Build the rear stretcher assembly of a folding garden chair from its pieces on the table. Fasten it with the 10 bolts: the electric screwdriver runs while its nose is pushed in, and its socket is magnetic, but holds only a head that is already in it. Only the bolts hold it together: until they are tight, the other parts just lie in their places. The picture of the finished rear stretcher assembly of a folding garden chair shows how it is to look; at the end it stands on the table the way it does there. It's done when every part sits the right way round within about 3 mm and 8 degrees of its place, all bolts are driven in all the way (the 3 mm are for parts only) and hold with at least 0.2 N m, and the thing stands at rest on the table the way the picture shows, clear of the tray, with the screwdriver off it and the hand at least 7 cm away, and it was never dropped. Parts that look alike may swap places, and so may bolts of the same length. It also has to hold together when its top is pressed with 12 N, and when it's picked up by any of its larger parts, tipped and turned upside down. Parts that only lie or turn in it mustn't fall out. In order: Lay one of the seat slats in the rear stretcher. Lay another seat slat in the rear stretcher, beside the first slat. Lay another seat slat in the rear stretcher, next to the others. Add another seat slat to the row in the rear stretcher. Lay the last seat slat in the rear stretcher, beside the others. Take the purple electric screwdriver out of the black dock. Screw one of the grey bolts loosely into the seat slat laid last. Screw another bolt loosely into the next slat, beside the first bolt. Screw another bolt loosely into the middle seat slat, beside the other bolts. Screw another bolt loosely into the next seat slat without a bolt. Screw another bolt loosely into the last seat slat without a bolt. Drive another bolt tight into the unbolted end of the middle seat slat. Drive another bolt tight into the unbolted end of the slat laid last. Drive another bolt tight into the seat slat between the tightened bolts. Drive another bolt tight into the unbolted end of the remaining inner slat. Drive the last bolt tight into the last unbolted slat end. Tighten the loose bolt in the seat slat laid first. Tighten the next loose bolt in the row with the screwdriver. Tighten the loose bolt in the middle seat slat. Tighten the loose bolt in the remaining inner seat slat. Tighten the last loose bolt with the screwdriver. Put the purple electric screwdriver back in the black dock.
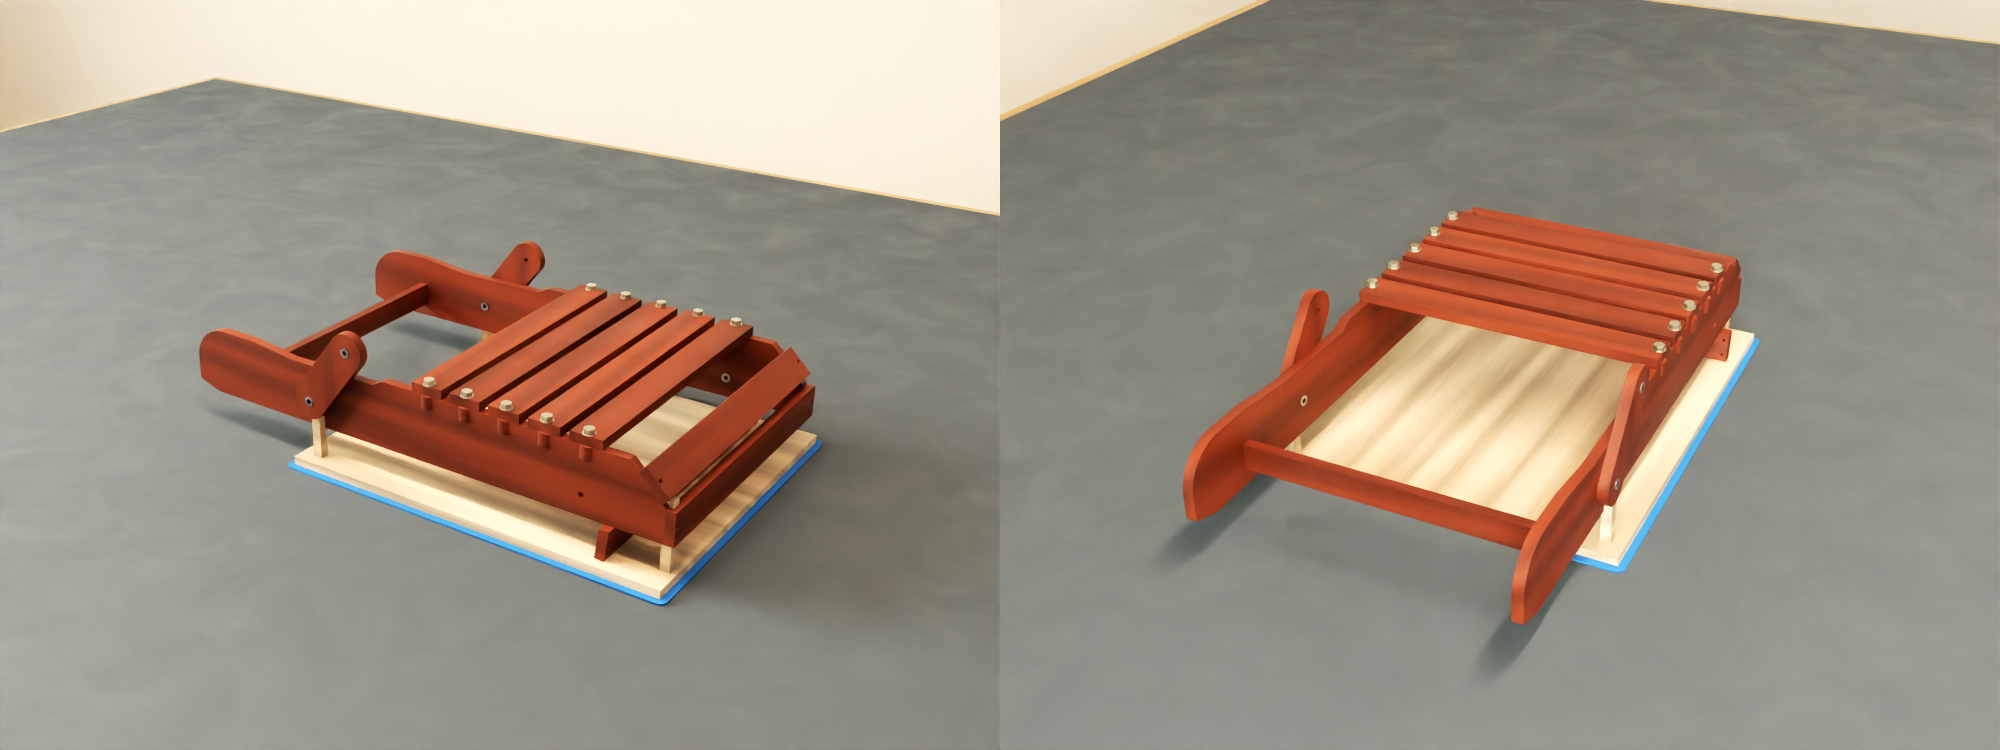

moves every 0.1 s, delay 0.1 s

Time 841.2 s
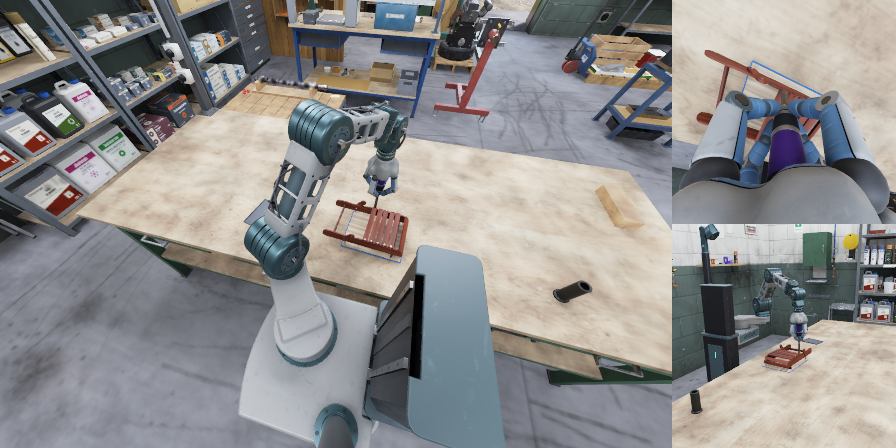C553 R539651397502600502578500438020t500480655i520500655m500519655r481500654e492561346 E425554

Rt501525485i462490472m503470480r534490475
Rt501525485i462490472m503470480r534490475
Ri462490472m503470480r534490475
Rt501524486i462490472m503470480r534490475
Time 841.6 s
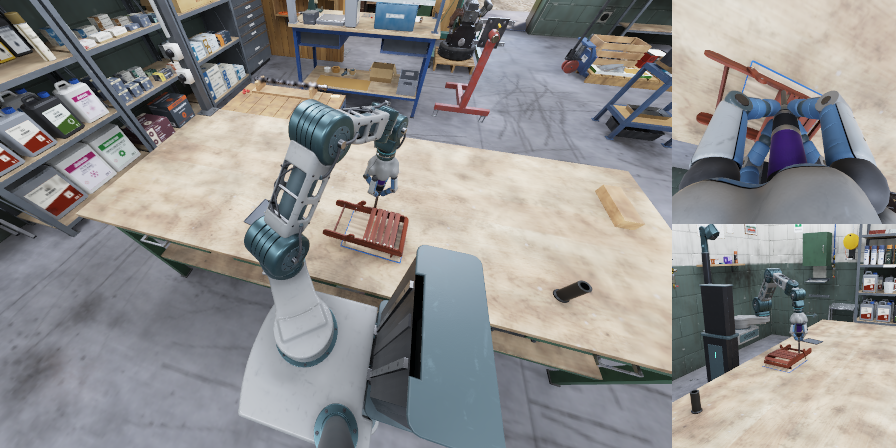C553 R539652397502600502578500438020t500481655i520500655m500519655r481500654e492561346 E425554

R500504499t501524486i462490472m503470480r534490475
Ri462490472m503470480r534490475
Ri462490472m503470480r534490475
Ri462490472m503470480r534490475
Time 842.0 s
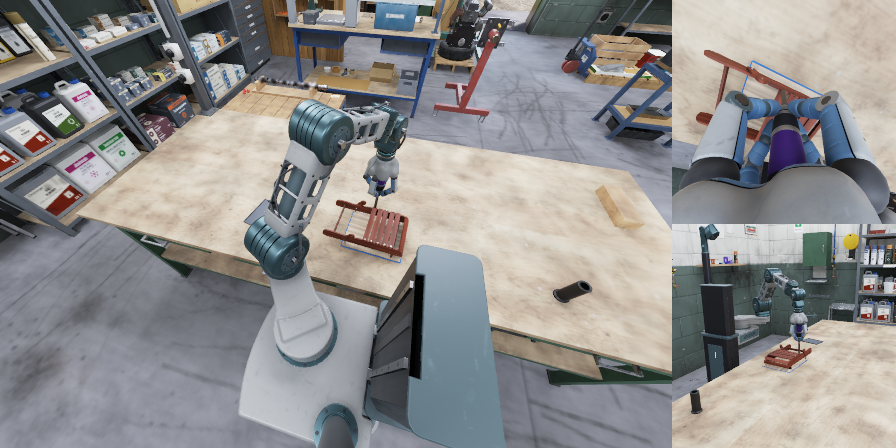C553 R539652397502600502578500438020t500480655i520500655m500519655r481500654e492561346 E425554

Ri462490472m503470480r534490475
Ri462490472m503470480r534490475
Ri462490472m503470480r534490475
Ri462490472m503470480r534490475
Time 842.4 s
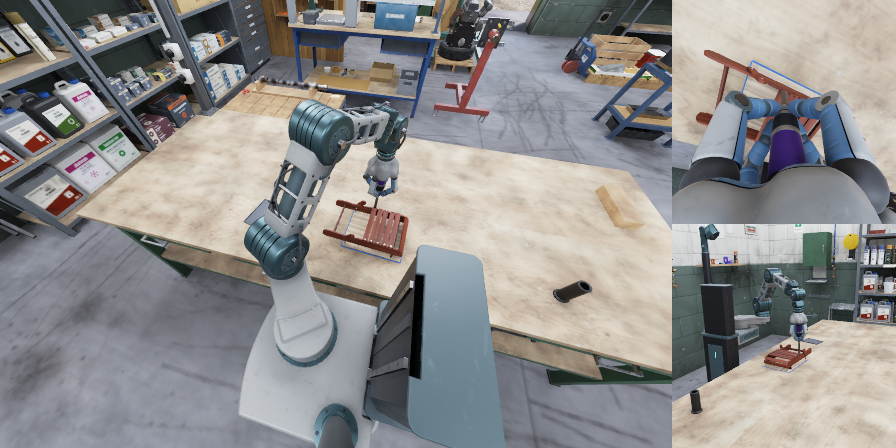C553 R539652397502600502578500438020t500480655i520500655m500519655r481500654e492561346 E425554

Ri462490472m503470480r534490475
Rt501525485i462490472m503470480r534490475
R500504500t501525485i462490472m503470480r534490475
Rt501524486i462490472m503470480r534490475
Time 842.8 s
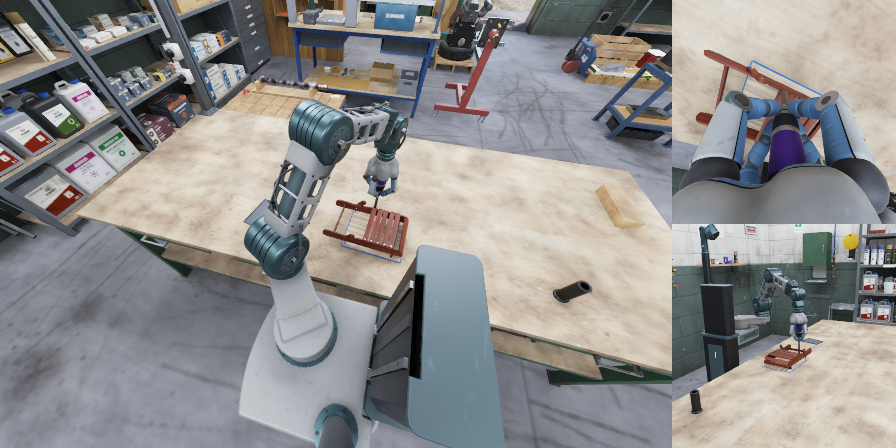C553 R539652397502600502578500438020t500480655i520500655m500519655r481500654e492561346 E425554

Rt501524486i462490472m503470480r534490475
Rt501524486i462490472m503470480r534490475
Rt501525485i462490472m503470480r534490475
Rt501525485i462490472m503470480r534490475
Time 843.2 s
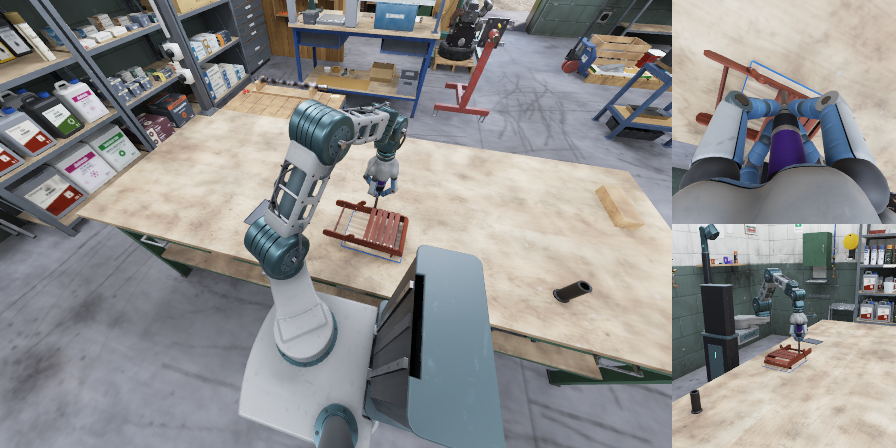C553 R539652397502600502578500438020t500480655i520500655m500519655r481500654e492561346 E425554

Rt501524486i462490472m503470480r534490475
R499504499t501524486i462490472m503470480r534490475
Rt501524486i462490472m503470480r534490475
Rt501525485i462490472m503470480r534490475
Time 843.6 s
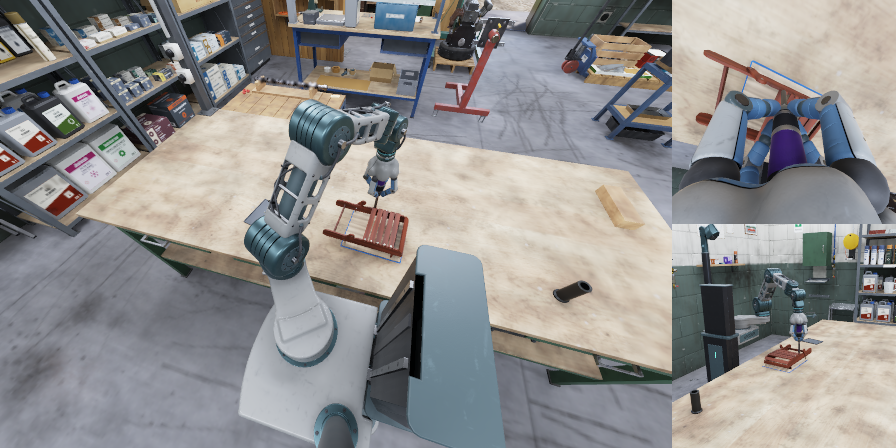C553 R539652397502600502578500438020t500480655i520500655m500519655r481500654e492561346 E425554

R500503500t501525485i462490472m503470480r534490475
Rt501524486i462490472m503470480r534490475
Rt501524486i462490472m503470480r534490475
Ri462490472m503470480r534490475
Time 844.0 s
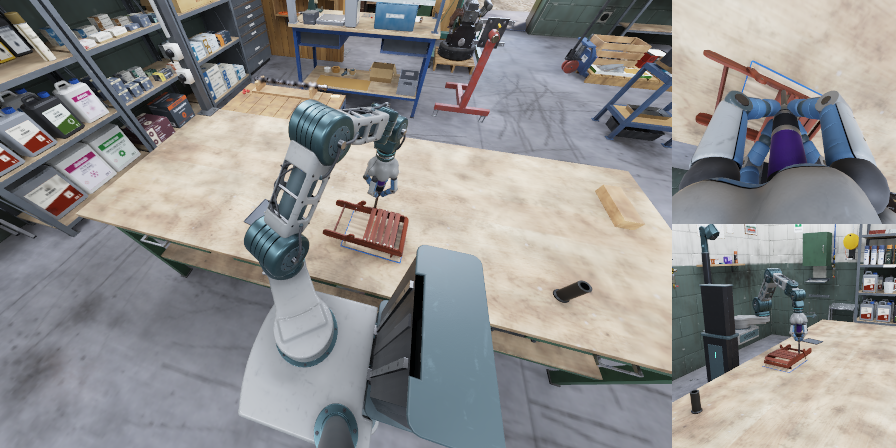C553 R539652397502600502578500438020t500481655i520500655m500519655r481500654e492561346 E425554

Rt501525485i462490472m503470480r534490475
Rt501525485i462490472m503470480r534490475
Rt501524486i462490472m503470480r534490475
Rt501524486i462490472m503470480r534490475
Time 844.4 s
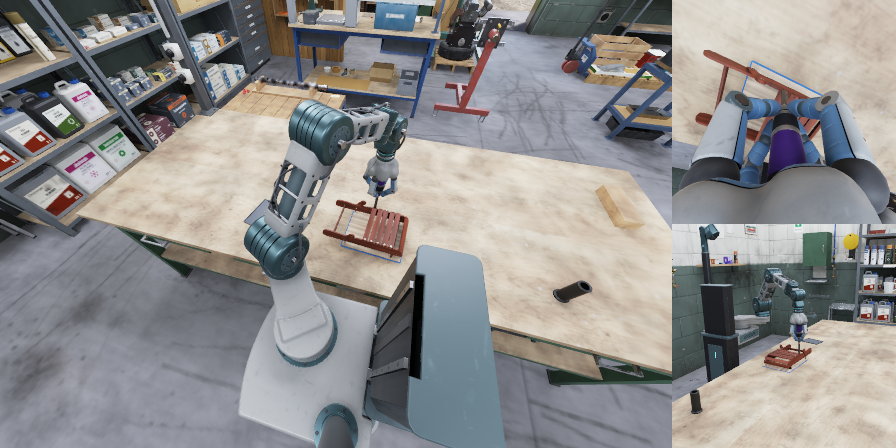C553 R539652397502600502578500438020t500481655i520500655m500520655r481500654e492561346 E425554

Rt501524486i462490472m503470480r534490475
Ri462490472m503470480r534490475
Ri462490472m503470480r534490475
Ri462490472m503470480r534490475
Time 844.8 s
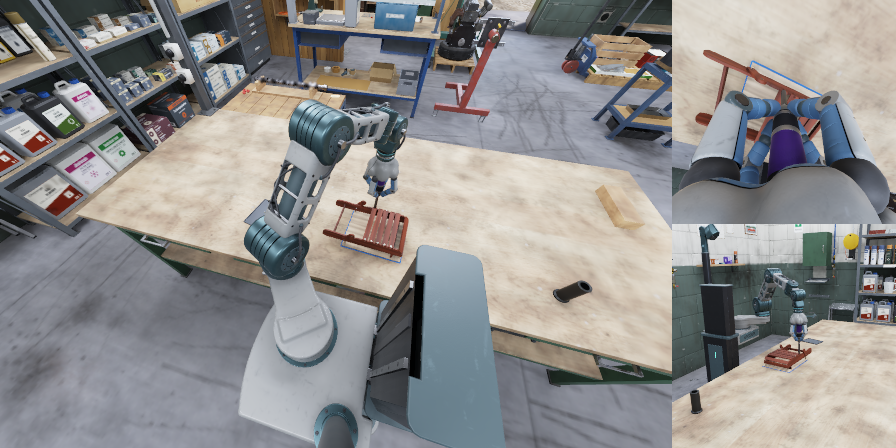C553 R539652397502600502578500438020t500480655i520500655m500520655r481500654e492561346 E425554

Ri462490472m503470480r534490475
Ri462490472m503470480r534490475
Ri462490472m503470480r534490475
Ri462490472m503470480r534490475
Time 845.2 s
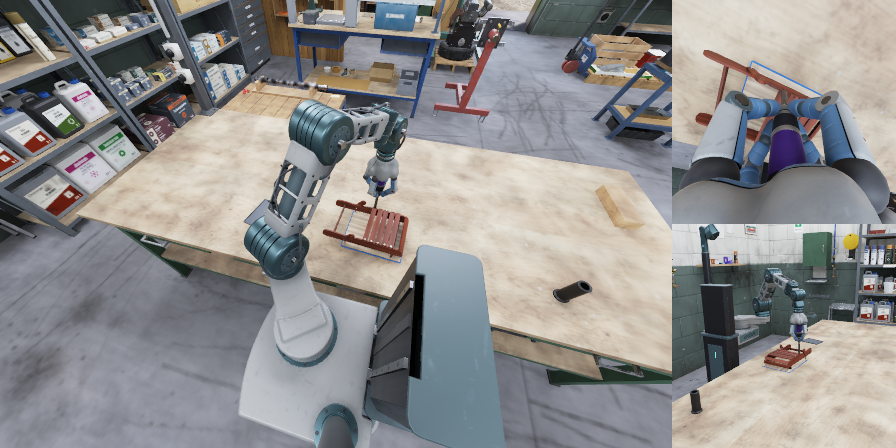C553 R539652397502600502578500438020t500480655i520500655m500520655r481500654e492561346 E425554

Ri462490472m503470480r534490475
Ri462490472m503470480r534490475
Ri462490472m503470480r534490475
Ri462490472m503470480r534490475
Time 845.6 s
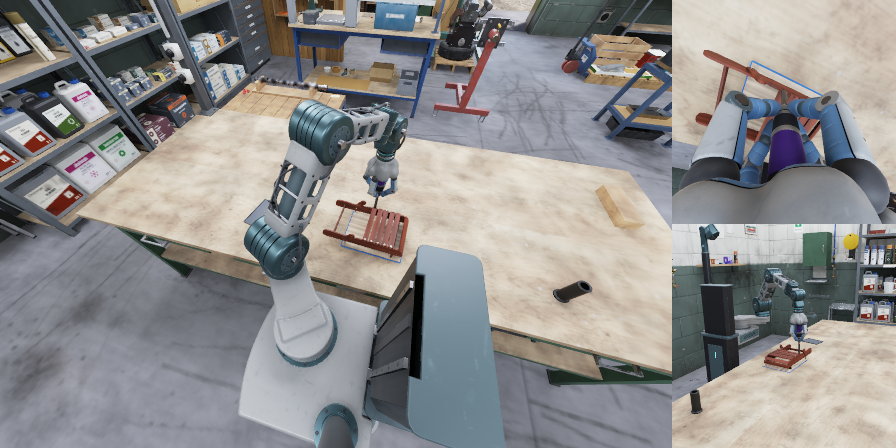C553 R539652397502600502578500438020t500480655i520500655m500520655r481500654e492561346 E425554

Ri462490472m503470480r534490475
Rt501525485i462490472m503470480r534490475
Rt501525485i462490472m503470480r534490475
Rt501524486i462490472m503470480r534490475
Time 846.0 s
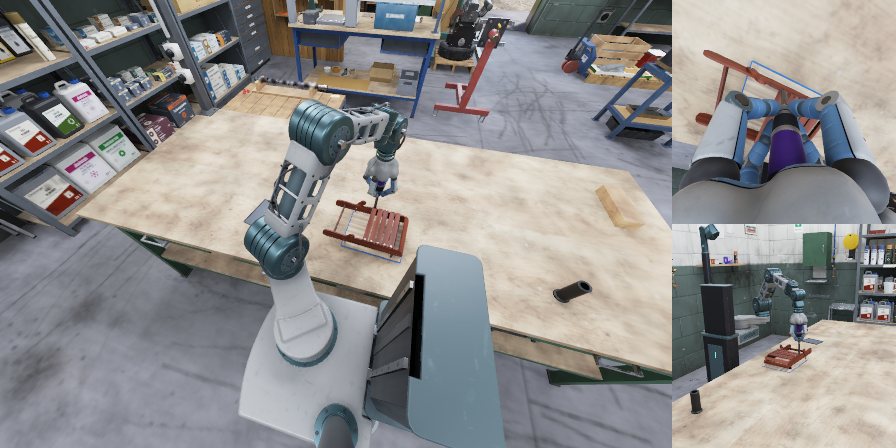C553 R539652397502600502578500438020t500480655i520500655m500520655r481500654e492561346 E425554

Rt501524486i462490472m503470480r534490475
Rt501524486i462490472m503470480r534490475
Ri462490472m503470480r534490475
Rt501525485i462490472m503470480r534490475
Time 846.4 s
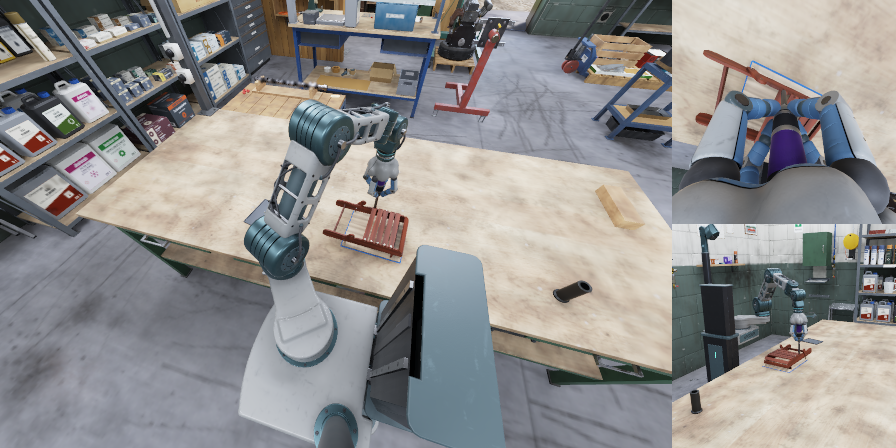C553 R539652397502600502578500438020t500480655i520500655m500520655r481500654e492561346 E425554

Rt501525485i462490472m503470480r534490475
Rt501524486i462490472m503470480r534490475
Rt501524486i462490472m503470480r534490475
Rt501524486i462490472m503470480r534490475
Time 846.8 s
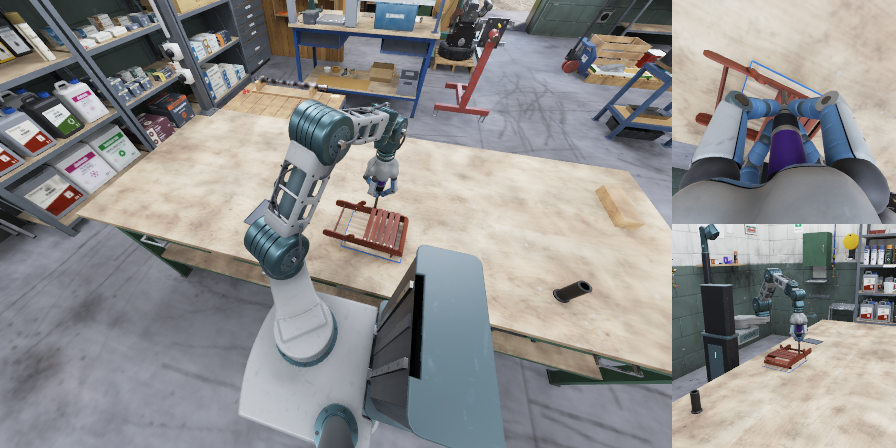C553 R539652397502600502578500438020t500480655i520500655m500520655r481500654e492561346 E425554

Rt501525485i462490472m503470480r534490475
Rt501525485i462490472m503470480r534490475
Rt501524486i462490472m503470480r534490475
Rt501524486i462490472m503470480r534490475
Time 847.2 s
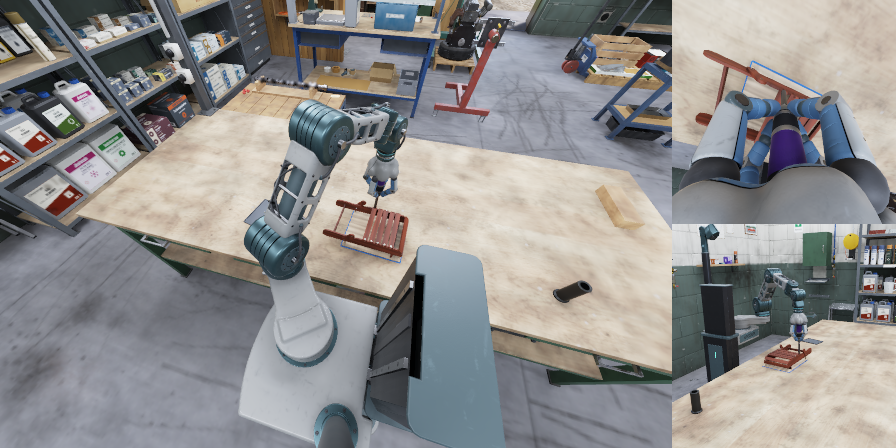C553 R539652397502600502578500438020t500481655i520500655m500520655r481500654e492561346 E425554

Rt501524486i462490472m503470480r534490475
Rt501525485i462490472m503470480r534490475
Rt501525485i462490472m503470480r534490475
Rt501524486i462490472m503470480r534490475
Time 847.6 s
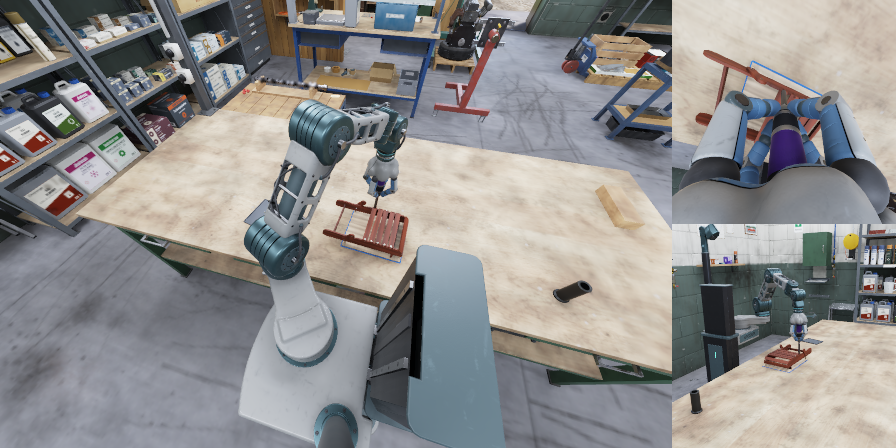C553 R539652397502600502578500438020t500480655i520500655m500520655r481500654e492561346 E425554

Rt501524486i462490472m503470480r534490475
Rt501524486i462490472m503470480r534490475
Rt501525485i462490472m503470480r534490475
Rt501525485i462490472m503470480r534490475
